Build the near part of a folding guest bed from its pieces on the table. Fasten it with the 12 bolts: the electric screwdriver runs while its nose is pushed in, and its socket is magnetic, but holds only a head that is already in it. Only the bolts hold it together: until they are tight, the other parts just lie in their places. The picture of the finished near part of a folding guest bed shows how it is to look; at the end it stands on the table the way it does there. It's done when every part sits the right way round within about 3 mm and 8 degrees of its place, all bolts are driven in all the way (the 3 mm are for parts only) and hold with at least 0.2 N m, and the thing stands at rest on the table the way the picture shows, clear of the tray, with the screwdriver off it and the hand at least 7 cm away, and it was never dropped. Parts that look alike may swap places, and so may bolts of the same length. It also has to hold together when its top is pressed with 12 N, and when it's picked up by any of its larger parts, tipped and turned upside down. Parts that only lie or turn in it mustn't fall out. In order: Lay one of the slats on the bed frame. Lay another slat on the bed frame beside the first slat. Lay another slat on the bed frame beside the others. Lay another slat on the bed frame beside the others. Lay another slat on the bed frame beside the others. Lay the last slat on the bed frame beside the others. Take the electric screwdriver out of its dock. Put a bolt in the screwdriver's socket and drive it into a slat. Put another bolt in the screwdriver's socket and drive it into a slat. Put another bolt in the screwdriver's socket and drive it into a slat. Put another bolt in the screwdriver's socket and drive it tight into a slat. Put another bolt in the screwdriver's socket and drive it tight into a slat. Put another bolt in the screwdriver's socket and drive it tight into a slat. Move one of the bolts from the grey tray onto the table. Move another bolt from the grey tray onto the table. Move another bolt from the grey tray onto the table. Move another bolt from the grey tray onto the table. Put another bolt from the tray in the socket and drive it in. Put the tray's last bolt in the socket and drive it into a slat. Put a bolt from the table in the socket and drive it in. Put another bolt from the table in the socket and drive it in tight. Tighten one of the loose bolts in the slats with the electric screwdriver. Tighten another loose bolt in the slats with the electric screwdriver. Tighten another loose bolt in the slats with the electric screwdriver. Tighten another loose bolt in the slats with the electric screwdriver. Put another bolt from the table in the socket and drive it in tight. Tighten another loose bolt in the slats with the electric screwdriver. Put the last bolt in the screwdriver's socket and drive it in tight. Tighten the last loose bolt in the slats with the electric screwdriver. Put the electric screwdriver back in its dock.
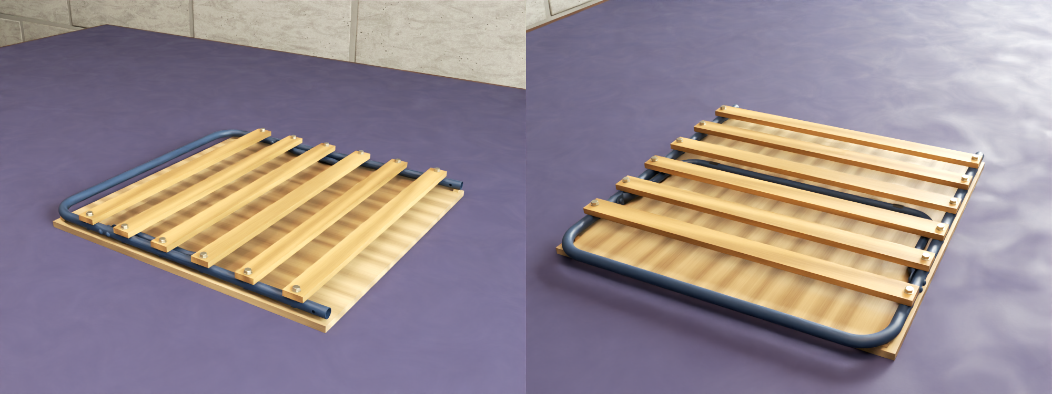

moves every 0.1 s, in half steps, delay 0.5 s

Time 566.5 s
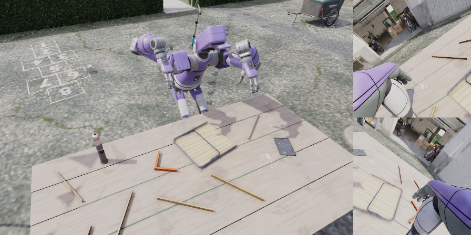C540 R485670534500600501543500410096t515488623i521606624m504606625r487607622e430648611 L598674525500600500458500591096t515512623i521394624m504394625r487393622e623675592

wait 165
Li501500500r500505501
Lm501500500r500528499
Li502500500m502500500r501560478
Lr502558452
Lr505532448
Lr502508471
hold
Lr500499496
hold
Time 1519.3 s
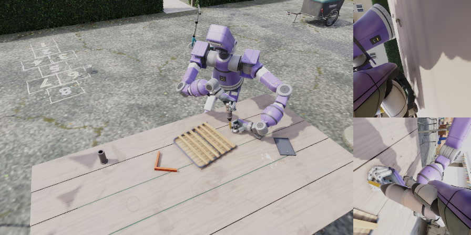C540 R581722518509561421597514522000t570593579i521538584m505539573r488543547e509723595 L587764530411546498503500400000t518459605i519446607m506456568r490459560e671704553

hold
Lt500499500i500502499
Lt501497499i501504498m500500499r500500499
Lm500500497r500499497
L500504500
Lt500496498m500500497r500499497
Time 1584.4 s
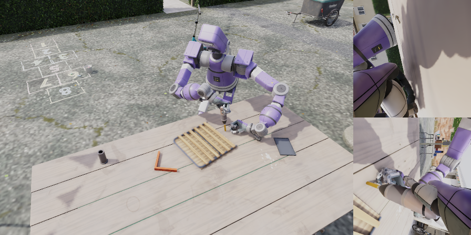C540 R574725516524558422593510536000t571593579i521536583m505538573r488543547e497725591 L586764527411546500500500400000t518459605i519446607m507457567r490459560e664701552

R501490502
R501480502
R504472498 Lt501498500
R509470496502500499500
R517472494
R521476492504502498500
R521480492
R517484494501502497500
R509492496
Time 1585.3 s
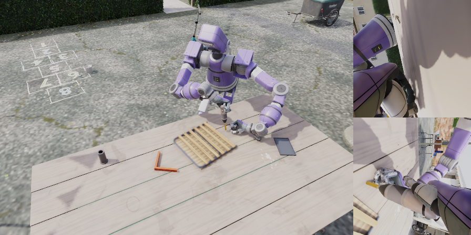C540 R574721516524558422593510536000t571593579i521536583m505538573r488543547e497722589 L586764527411546500500500400000t518459606i519446607m507457567r490459560e664701552

R504496498
hold
hold
hold
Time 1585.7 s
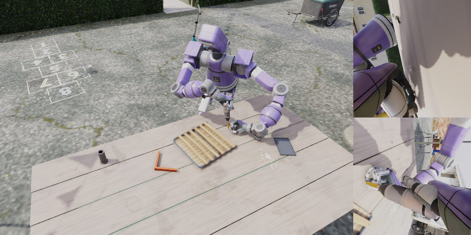C540 R579717514524559423593508535000t571593579i521536583m505538573r488543547e501720586 L586764527411546500501500400000t518459606i519446607m507457567r490459560e664701552

hold
hold
hold
hold
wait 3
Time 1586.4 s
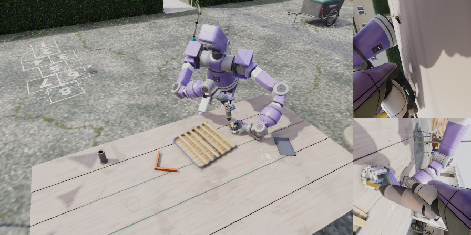C540 R579716514524558422594508534000t571593579i521536583m505538573r488543547e501720586 L586764527411546500500500400000t518459606i519446607m507457567r490459560e664701552

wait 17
R501498502
R501504506
R502510510 L500502500
R502514510 L500504500
R502514510
R502512508
R502508504
R503506501 L500502500
R503506501
